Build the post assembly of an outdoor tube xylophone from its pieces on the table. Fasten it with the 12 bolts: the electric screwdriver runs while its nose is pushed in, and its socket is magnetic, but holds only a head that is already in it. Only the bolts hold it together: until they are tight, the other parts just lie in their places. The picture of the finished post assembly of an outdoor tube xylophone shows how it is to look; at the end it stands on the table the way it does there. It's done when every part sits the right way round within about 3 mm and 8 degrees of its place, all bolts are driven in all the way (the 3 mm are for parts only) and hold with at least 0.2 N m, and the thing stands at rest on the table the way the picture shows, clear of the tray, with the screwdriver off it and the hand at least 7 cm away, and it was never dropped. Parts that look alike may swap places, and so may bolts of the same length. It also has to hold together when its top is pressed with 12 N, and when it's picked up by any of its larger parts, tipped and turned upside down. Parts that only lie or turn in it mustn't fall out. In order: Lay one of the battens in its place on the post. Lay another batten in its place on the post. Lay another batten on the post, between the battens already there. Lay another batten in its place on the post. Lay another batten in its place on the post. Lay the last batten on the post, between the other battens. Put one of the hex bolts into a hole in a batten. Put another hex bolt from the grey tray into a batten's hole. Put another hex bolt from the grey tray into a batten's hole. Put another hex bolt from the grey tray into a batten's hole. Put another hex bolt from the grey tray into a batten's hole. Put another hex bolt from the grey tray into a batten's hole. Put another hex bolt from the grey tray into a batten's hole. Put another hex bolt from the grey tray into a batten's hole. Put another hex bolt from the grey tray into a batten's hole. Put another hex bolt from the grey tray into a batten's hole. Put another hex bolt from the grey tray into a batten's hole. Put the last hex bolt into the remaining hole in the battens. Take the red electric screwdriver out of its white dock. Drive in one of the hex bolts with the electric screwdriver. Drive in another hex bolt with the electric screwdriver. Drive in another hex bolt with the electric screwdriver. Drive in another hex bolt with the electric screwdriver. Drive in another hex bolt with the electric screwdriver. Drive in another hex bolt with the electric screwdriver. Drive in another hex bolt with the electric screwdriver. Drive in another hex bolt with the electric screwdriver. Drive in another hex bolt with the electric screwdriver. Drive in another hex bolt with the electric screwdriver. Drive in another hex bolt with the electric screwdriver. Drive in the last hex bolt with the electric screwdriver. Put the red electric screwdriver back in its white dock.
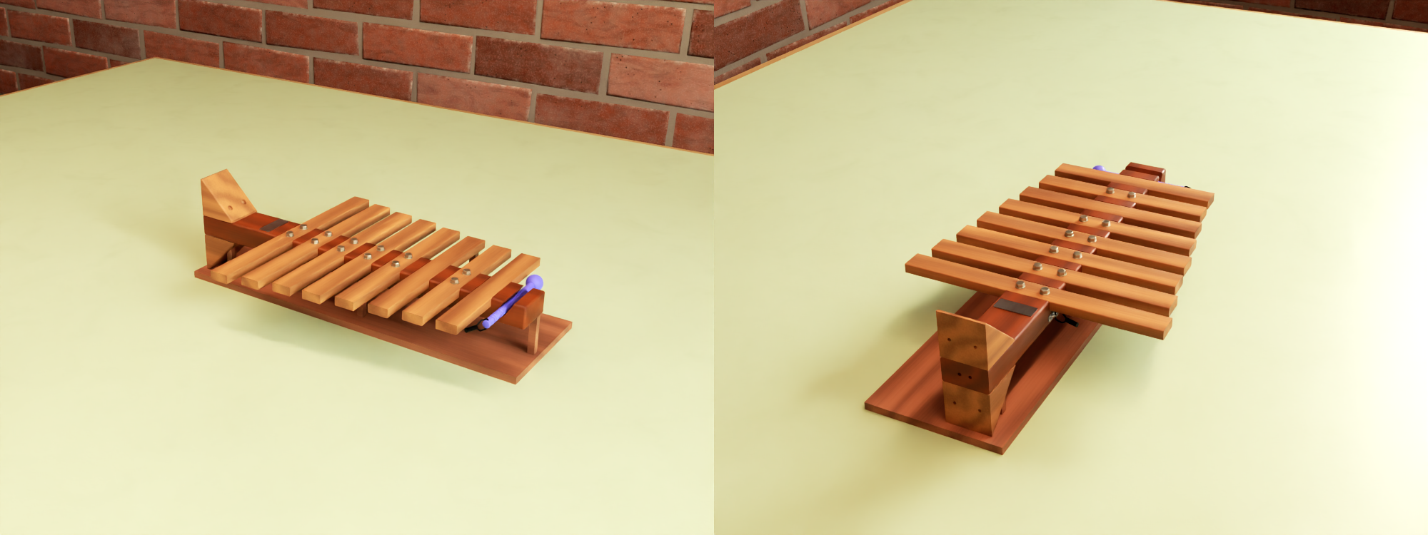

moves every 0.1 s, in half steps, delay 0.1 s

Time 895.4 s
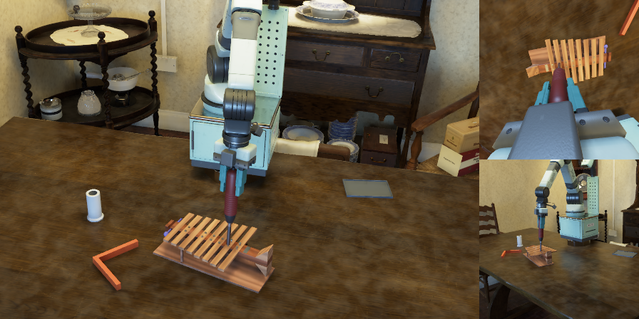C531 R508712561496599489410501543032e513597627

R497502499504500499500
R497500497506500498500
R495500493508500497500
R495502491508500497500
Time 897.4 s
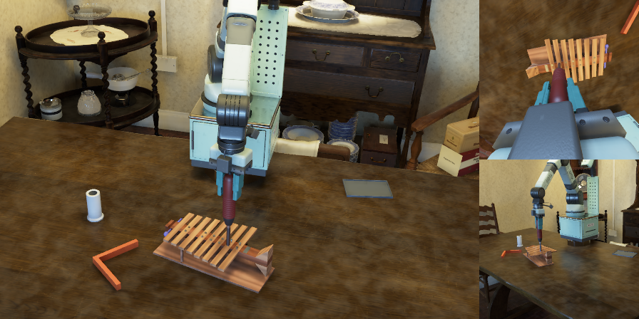C531 R507713559499600497410501543032e511601622

hold
R499506503
hold
R499506503
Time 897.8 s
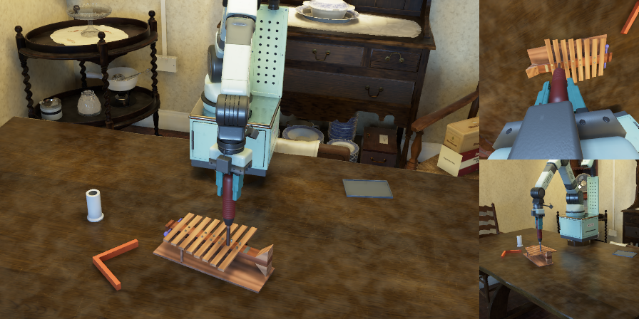C531 R507713559499600496410501543032e511601622

hold
hold
hold
hold
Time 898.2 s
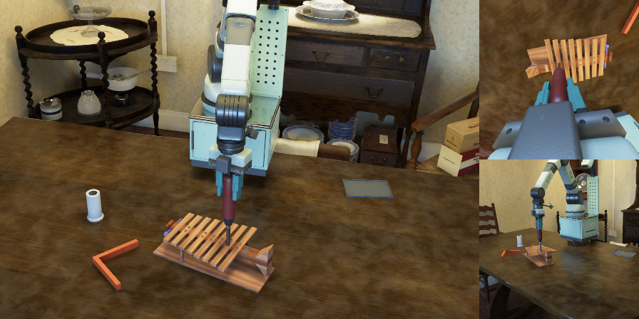C531 R507713559500600496410501543032e510601622

hold
R499506503
hold
R501506502
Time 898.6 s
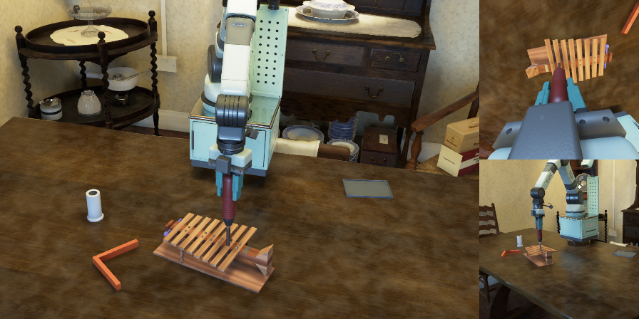C531 R507713559500600496410501543032e510601622

R501506502
hold
R498506501
hold
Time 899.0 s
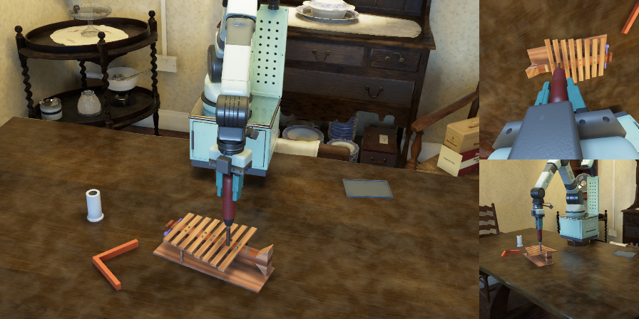C531 R507714559499600496410501543032e511601622

hold
R501506502
hold
hold
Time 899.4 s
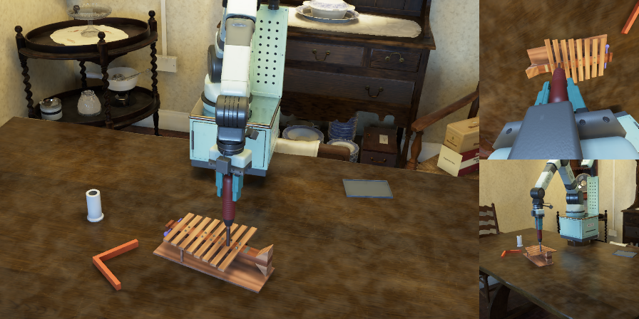C531 R507714558499600497410501543032e510601621

R499506503
hold
hold
R499506503
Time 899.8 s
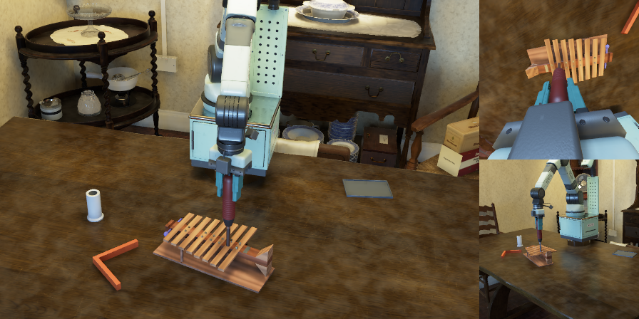C531 R507714559500600496410501543032e510601621

hold
hold
R501506502
hold
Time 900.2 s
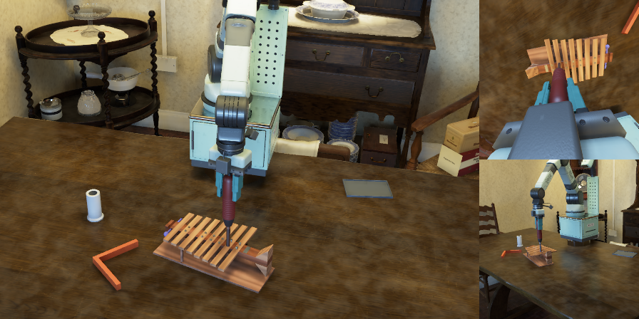C531 R507714559500600496410501543032e510601621

hold
R499506503
hold
hold
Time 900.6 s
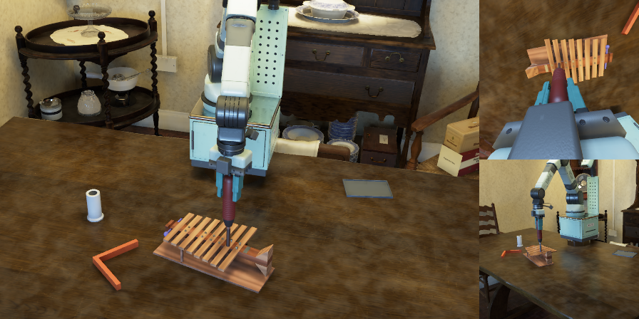C531 R507714559500600496410501543032e511601621

hold
hold
hold
hold
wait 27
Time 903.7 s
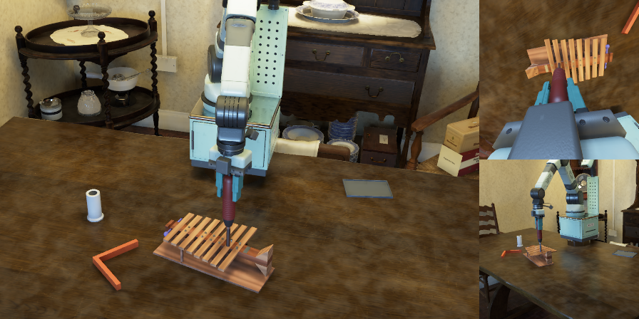C531 R507714559500600496410501543032e510601621

hold
hold
hold
hold
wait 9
